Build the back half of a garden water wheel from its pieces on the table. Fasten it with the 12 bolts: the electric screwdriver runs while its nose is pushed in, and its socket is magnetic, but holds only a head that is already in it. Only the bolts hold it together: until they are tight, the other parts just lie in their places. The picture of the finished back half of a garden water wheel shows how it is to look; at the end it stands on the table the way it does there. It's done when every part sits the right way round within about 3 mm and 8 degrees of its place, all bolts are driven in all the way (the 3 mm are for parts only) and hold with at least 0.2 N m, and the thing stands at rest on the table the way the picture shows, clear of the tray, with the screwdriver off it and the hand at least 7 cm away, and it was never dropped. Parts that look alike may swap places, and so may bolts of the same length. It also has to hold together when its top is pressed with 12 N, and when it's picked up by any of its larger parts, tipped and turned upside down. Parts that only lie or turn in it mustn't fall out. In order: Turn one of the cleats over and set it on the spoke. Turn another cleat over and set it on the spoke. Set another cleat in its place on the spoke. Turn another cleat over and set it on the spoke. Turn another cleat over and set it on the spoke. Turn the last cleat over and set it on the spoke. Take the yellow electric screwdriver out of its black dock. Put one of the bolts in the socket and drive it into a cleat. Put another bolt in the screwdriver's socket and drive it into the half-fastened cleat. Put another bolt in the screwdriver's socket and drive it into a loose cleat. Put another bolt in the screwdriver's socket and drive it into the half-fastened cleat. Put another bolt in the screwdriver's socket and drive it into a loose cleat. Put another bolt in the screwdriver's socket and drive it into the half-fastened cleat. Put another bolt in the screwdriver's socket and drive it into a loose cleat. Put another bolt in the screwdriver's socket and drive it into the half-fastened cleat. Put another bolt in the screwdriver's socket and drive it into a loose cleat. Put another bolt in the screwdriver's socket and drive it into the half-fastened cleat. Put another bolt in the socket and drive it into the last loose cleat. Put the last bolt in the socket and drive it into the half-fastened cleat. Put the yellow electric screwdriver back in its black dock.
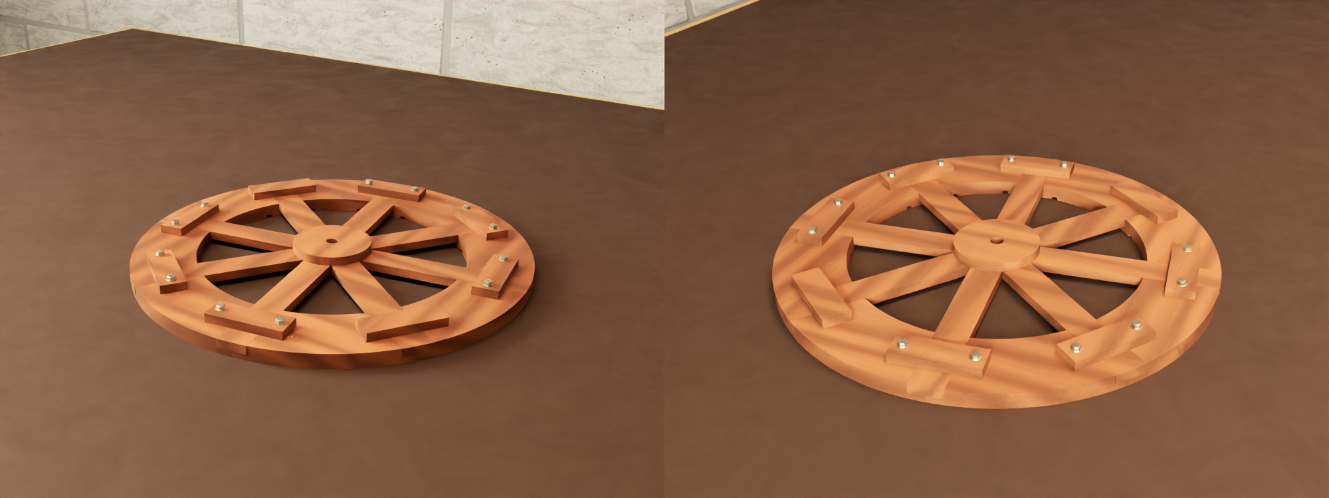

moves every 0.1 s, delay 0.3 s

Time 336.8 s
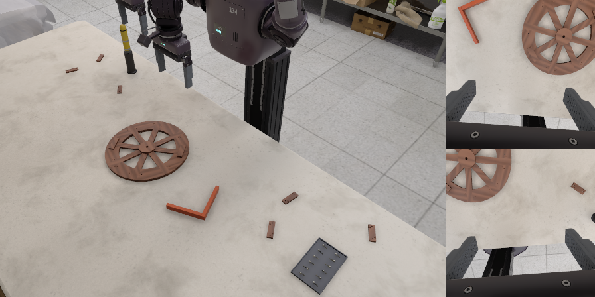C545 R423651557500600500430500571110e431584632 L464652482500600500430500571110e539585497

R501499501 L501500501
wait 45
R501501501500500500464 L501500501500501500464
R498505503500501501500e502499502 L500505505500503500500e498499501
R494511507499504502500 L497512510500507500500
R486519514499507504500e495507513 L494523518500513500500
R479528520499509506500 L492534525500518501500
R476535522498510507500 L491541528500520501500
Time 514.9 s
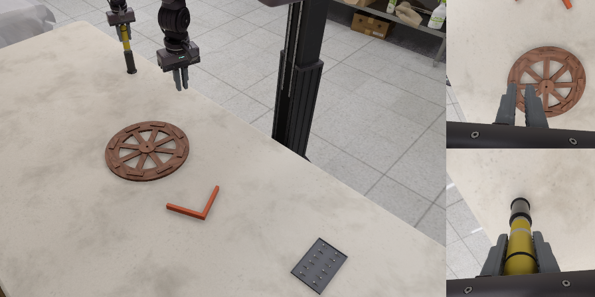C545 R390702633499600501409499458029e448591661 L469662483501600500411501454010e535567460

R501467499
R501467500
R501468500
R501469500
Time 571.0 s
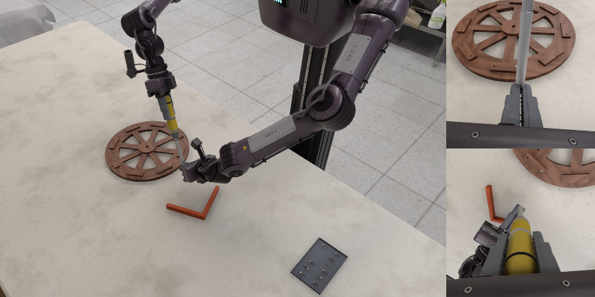C545 R457686479521590462524533591029e460624577 L466725464446557562579509561001e563634424

hold
hold
hold
hold
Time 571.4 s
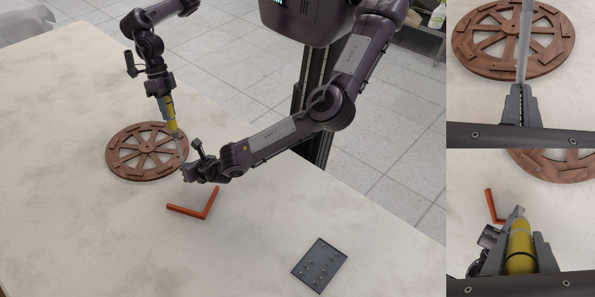C545 R457687480521590461531532590029e467634575 L466726464446557562579509561001e563634424

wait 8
R502499500
R501497502
R500495503
hold
hold
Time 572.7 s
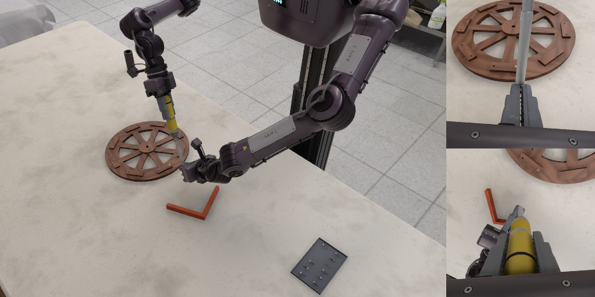C545 R457687480521590461531531590029e466634576 L466725464445556562579509561001e563634424

L503501500
hold
L502500500
hold
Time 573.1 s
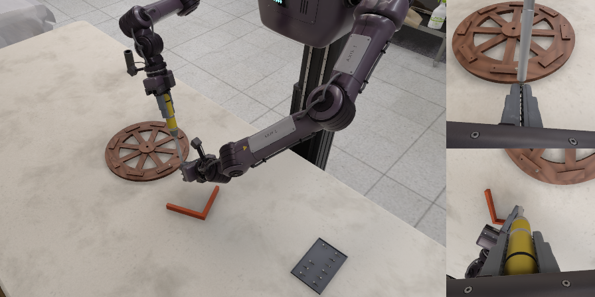C545 R456686481521590462531531590029e466633576 L466725464445556562579509561001e563634424

hold
L502498500
R501498501499500500500
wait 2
L501500500
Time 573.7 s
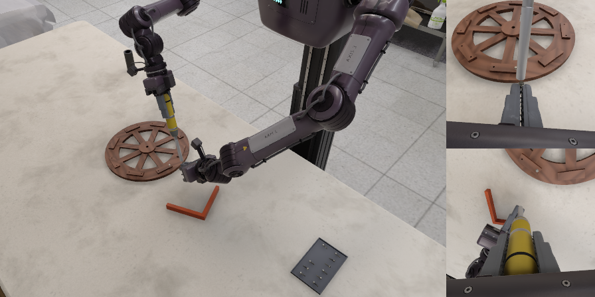C545 R456686481521590461531531590029e466633576 L466725464445556562579509561001e563634424

hold
L502499500
L504498499
L508498496500498498500
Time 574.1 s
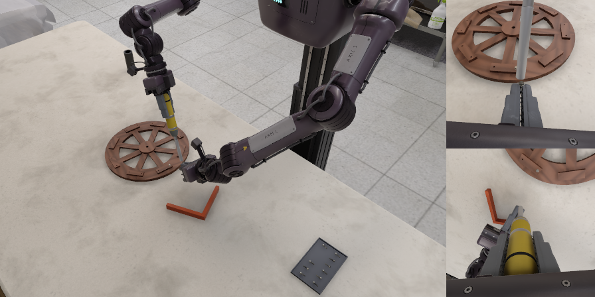C545 R456686481521590461531532590029e466633576 L466725464445556562579509561001e563634425

L515498491500496494500
L525498484500493489500e517491481
L534497477501490486500
L542497472501488483500
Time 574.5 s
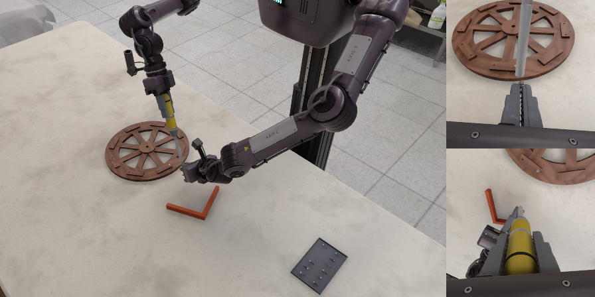C545 R456686481521590461531532590029e466633576 L468725462446558561578507562001e566633421

R502498500 L545497470501488482500
L546498470500487482500
L546500470500486483500e528485484
L545502470500485483500
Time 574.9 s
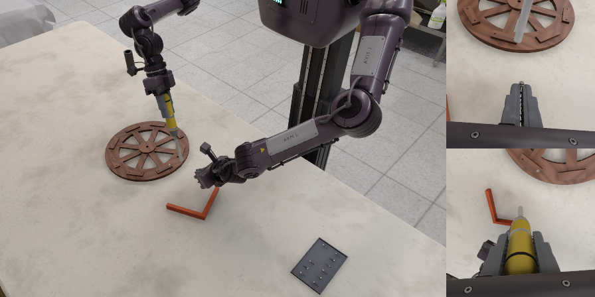C545 R456686481521590461531532590029e466633576 L483724452451569553566490574001e580628411

L544503469499485483500
L543503469498485484500
L543503468498484485500
L543505468497483485500
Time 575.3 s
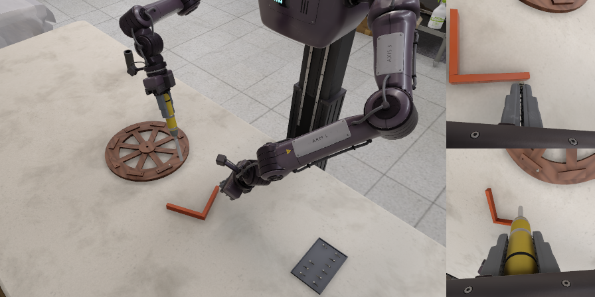C545 R456686481521590461531532590029e466633576 L503725438460581543543476587001e593622405

L543507469497483486500
L544508471496483487500e517491497
L544508471496483487500
L543508470495482488500
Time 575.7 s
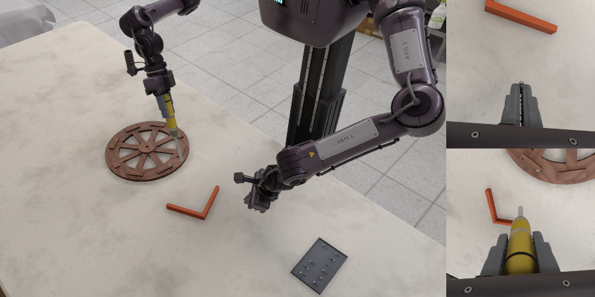C545 R456686481521590461531532590029e466633576 L521727424471591531514472595001e604618403

L544509469495482488500
L544510469494482489500
L545510468493481490500
L545510469493482491500e511495501
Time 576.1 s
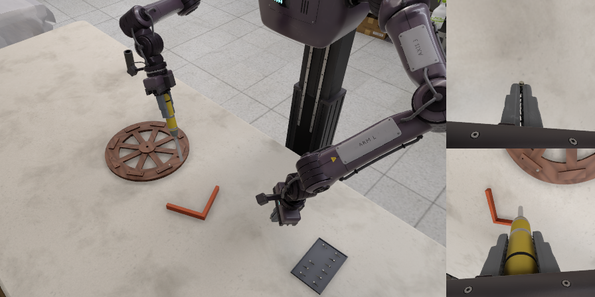C545 R456686481521590461531532590029e466633576 L541731410482597518483479596001e612615403

L541510472493483492500
L533510478494486493500
L524511485496490495500
L512512491498495497500
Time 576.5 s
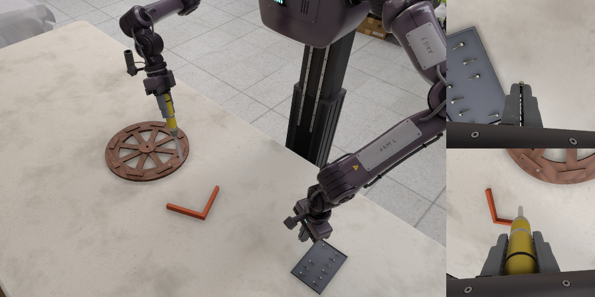C545 R457686481521590461531532590029e466633576 L560735396493600505455492589001e618613404

L505511496
L502507500
L500504501499500500500
hold
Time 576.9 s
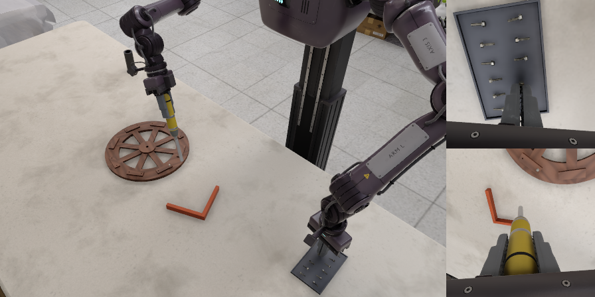C545 R457686481521590461531532590029e466633576 L569740390499600500443500582001e618615405

hold
L501499501
hold
hold
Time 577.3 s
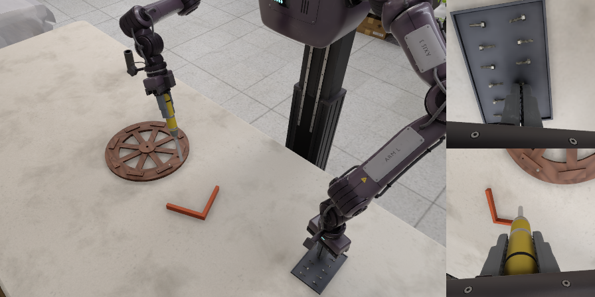C545 R457686480521590461531532590029e466633576 L569743390500600499443501582001e617616405

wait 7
L500499501500500500515
L500499501500500500508
hold
hold
hold
hold
L501498501
L501496501
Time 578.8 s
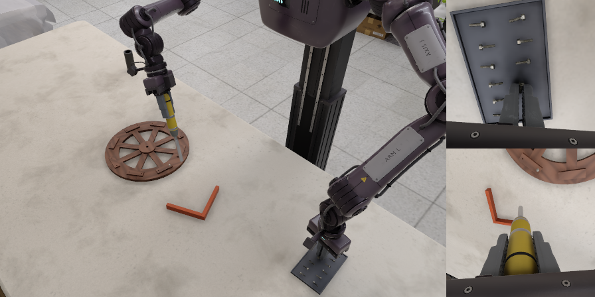C545 R457686481521590461531532590029e466633576 L569742390500600499443501582009e617616405

L501492500
L499489500
L499489500500499500500
hold
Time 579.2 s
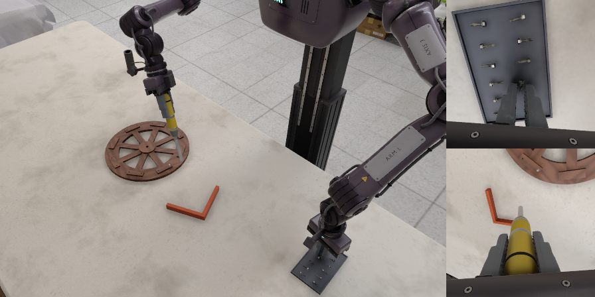C545 R457686480521590461531532590029e466633576 L569741390500600499443501582009e618615405

hold
L500502501
L500503501
hold
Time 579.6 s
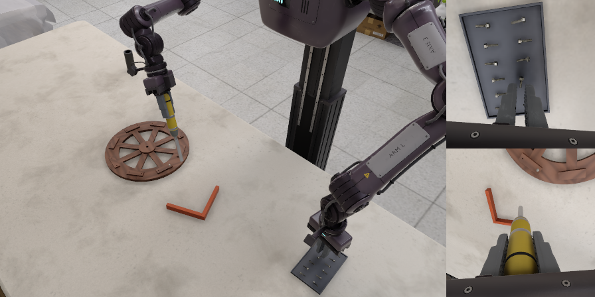C545 R457686481521590461531532590029e466633576 L569738390500600499443501582009e619614404

hold
hold
hold
hold
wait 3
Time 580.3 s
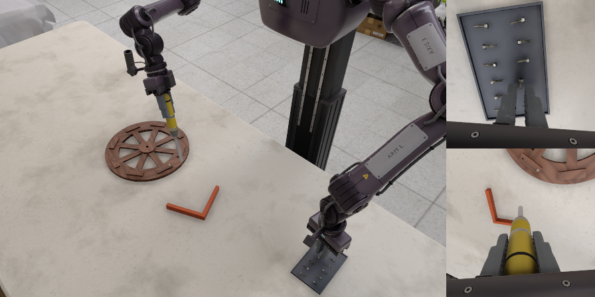C545 R457686481521590461531532590029e466633576 L568739390500600499443501582009e618614405

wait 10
L501500501500501500500
L502503502501502500500
L502505503501502500500
L502505502500501500500
L502504501
L501504501
L500504501
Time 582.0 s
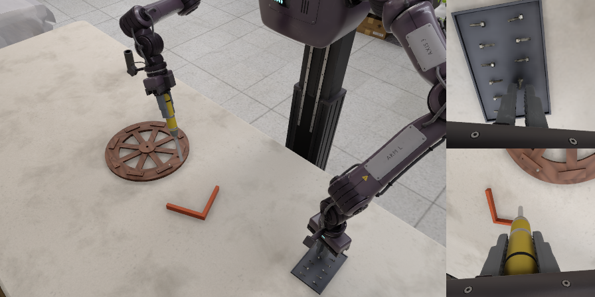C545 R457686480521590461531532590029e466633576 L569741390500600500445500583009e617615405

L500503501
hold
hold
L501500501500500500491
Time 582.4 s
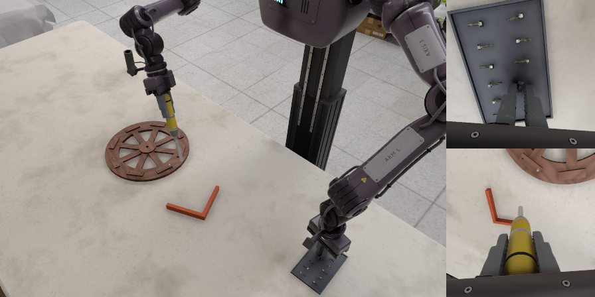C545 R457686481521590461531532590029e466633576 L569743390500600500445500583009e616617405

hold
hold
hold
hold
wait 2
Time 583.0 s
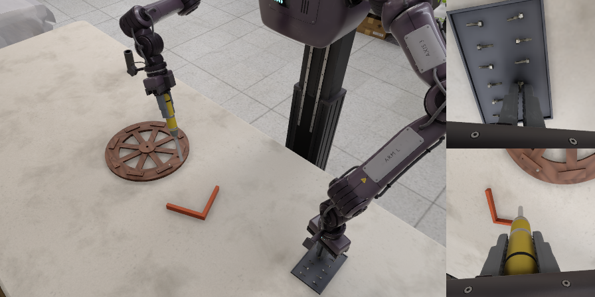C545 R457686481521590461531532590029e466633576 L569743390500600500445500583002e617617405

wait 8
R501498501500498501500 L501497500
R501498501499496502500e496497499 L500493501
R501497501498495502500e495494501 L495487504500502501500
R501496501498494502500e494492502 L487482509502505503500
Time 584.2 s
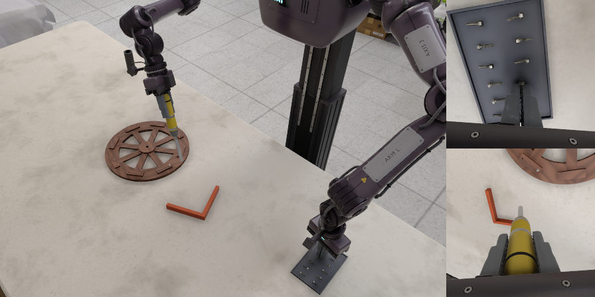C545 R457686481521590461529532590029e466633576 L569743390500600500445500583001e617616405

R501496502498492503500e492489502 L476481516504510505500
R501497503497490505500e491487504 L467483524506515507500
R500496503497488505500e491485504 L459485530507517509500e487499496
R500496503497488505500e491485502 L457486532507518510500
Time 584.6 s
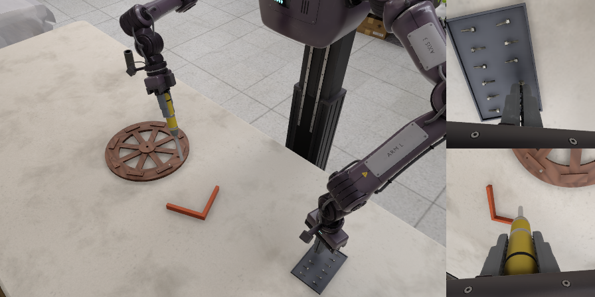C545 R457685481521590461519535592029e464629577 L563736394496600503452495587001e618613404

R500495502497488506500e491485502 L456487532506519511500
R501495503497487506500e491486502 L457488531506519511500
R500494503496487506500 L456489532506519512500
R501495502496487505500 L456492534505519513500
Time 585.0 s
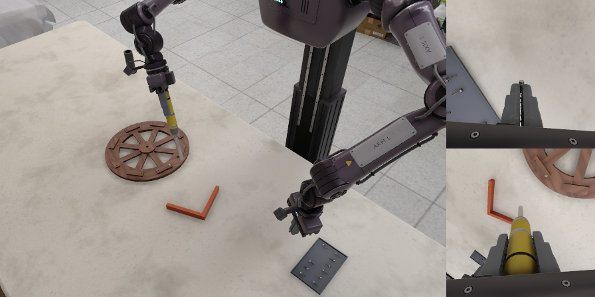C545 R457684481521590461499540592029e460623580 L544730407484597516479481596001e613614403

R501496502497486505500 L455494536504518514500
R500495503497486506500 L454494537504518514500e473509503
R500495502497487506500 L454494534504517515500
R501495502497488506500 L454495532503517516500
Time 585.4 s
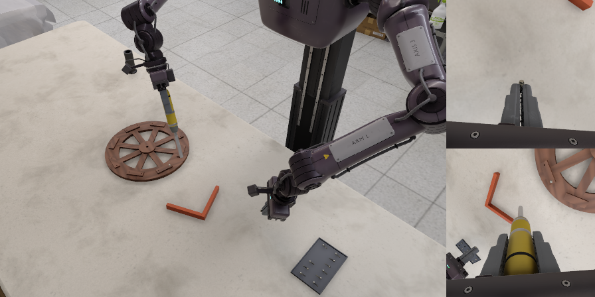C545 R457682482521590461477543587029e458620581 L524727422473592530512473595001e604618403

R501495502497488506500 L455495532502516517500
R501496502497488505500 L456495533501516517500
R502498501497490504500 L458498533501515517500e467511512
R502499500498492504500 L459502532501514518500
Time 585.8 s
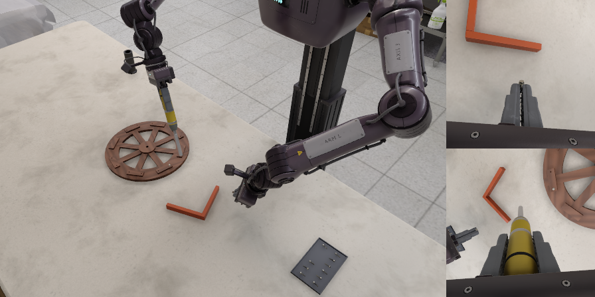C545 R456681483520590461457544579029e458618582 L503725437462582543543475587001e591623406

R502501500499493503500 L457503531500514519500
R502502499499495502500 L457503531500513519500
R502503498499497501500 L460502529499512518500
R503504498 L465501527499510516500
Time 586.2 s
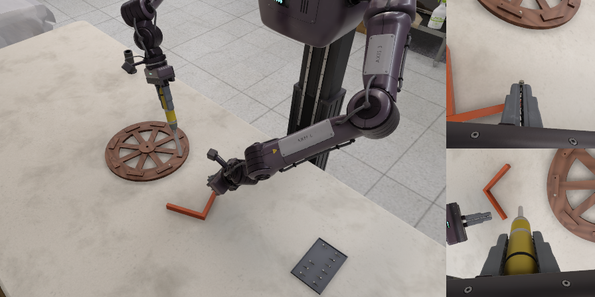C545 R456681483521590461444543571029e458617582 L484725451452570553567489574001e577628412

R503503498 L475500520500507512500
R503502499 L486500513500505508500
R503501499 L495500506
R503501499 L500499502
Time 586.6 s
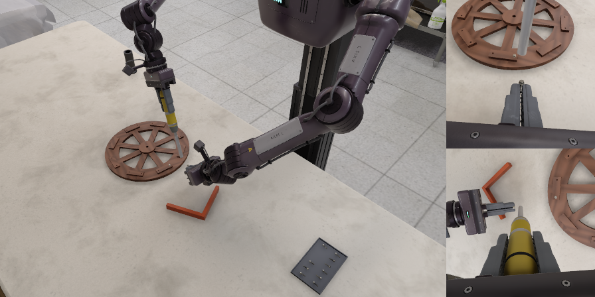C545 R457683482521590461442543569029e458618581 L468726462446558561578506562001e564633423

hold
hold
hold
hold
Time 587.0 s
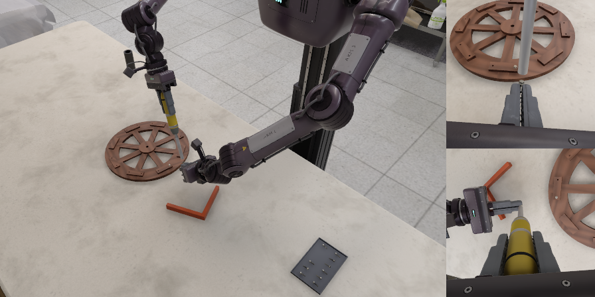C545 R457684481521590461442543569029e458619580 L466726464446556562579509561001e562634425

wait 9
R501499500
R502502499
R503505498
R503504498
R502501499499497502500
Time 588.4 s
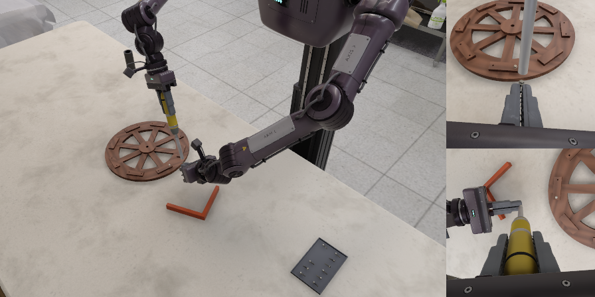C545 R457684481521590461442543569029e458619580 L466726464446556562579509561001e562634425

R501500499497488506500 L502498500
R502500500495478510500
R502500499492468514500
R502499499491460517500
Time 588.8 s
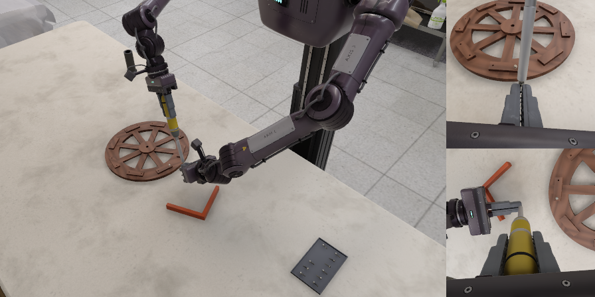C545 R457687480520590461438542566029e458620580 L466726464446556562579509561001e562634425

R502498499490457519500
R502499500490459518500
R502499500492466515500
R502500500495479510500
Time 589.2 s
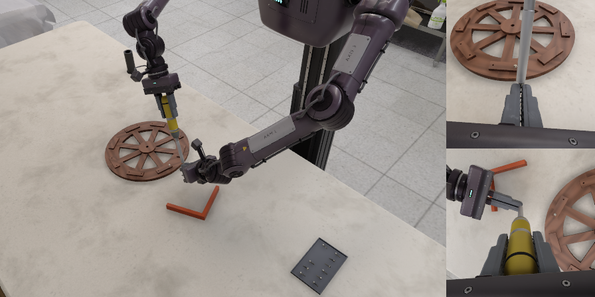C545 R458687480521590461410533528029e457619579 L466726464446557562579509561001e562634425

R502500500502506498500
R501500500507532486500
R501500500509543481500 L501498501500500501500
R502500500510545480500 L501498501
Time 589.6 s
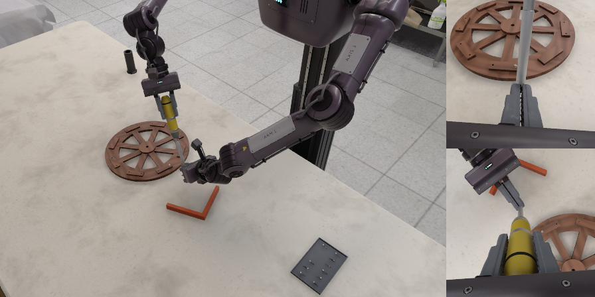C545 R458687480520590461403513479029e457617579 L466726464446557562579509561001e562634425

R502500500510545480500
R503501500509543481500e502506497
R502500500508535485500
R502500500506525489500
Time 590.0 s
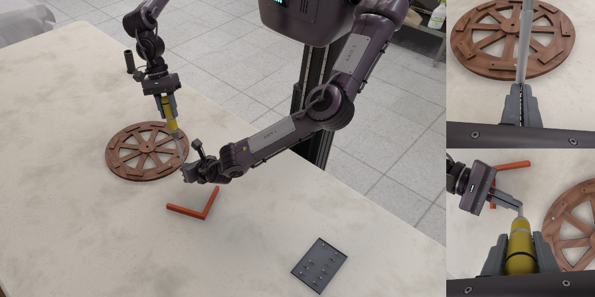C545 R457687480520590461418537543029e458620579 L466726464446557562579509561001e562634425

R502500500502513494500
hold
hold
hold
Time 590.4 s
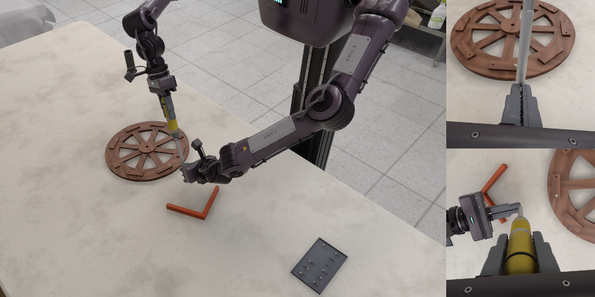C545 R457688480521590461455544578029e459621579 L466726464446557562579509561001e562634425

hold
R502499499499495502500
R502498500497486506500
R502498500495477510500
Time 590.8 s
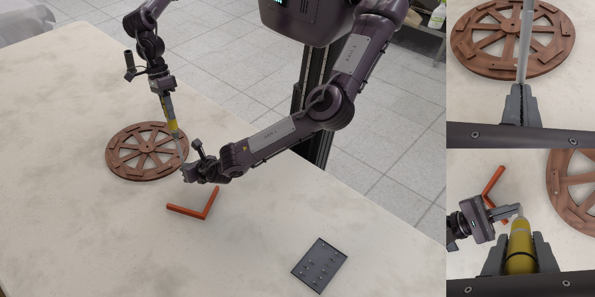C545 R457688480521590461456544578029e459621580 L466726464446557562579509561001e562634425

R502498500493469514500
R502498500492465516500
R502498500491464516500
R502498500493472512500
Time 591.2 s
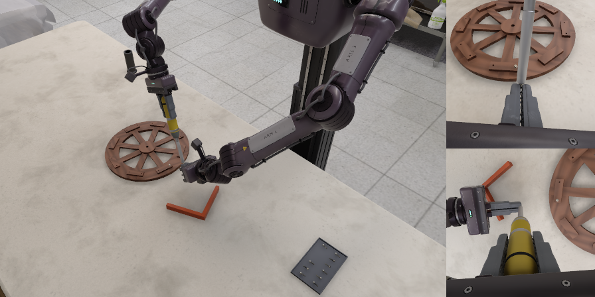C545 R457687480521590461433542562029e458621579 L466726464446557562579509561001e562634425

R501498500496486506500
hold
hold
hold
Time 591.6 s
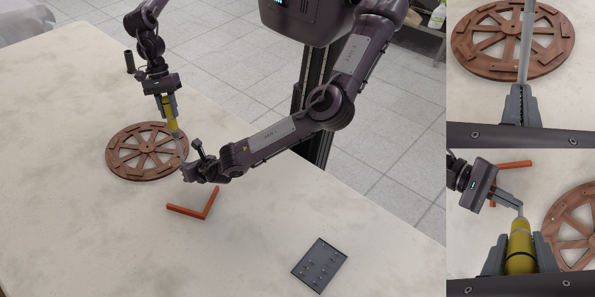C545 R458687480520590461406529519029e457619580 L466726464445556562579509561001e563634425

R502498500500501500500
R502498500502509496500
R501498501504519492500
R501498501506529488500
R502499501508536484500
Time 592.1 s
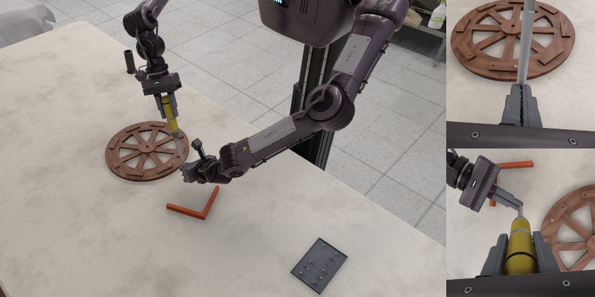C545 R458687480520590461407530521029e457618580 L466726464446556562579509561001e563634425

R502499501509540482500
R502498500509540482500
R502498500506526488500
R501499500502510496500
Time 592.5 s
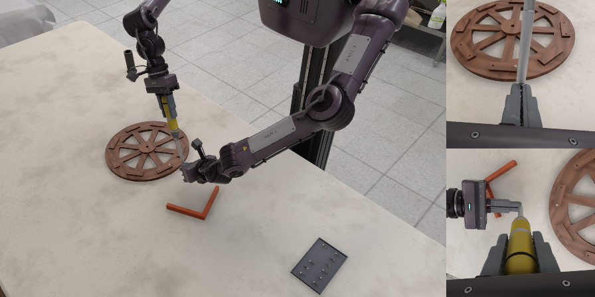C545 R458687481520590461442543569029e459621580 L466726464446556562579509561001e563634425

R501499500
hold
R502498500500500500500
hold
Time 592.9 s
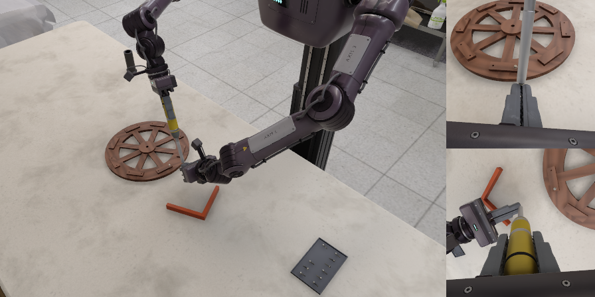C545 R457687480520590461465544583029e459622580 L466726464446556562579509561001e563634425

hold
hold
hold
hold
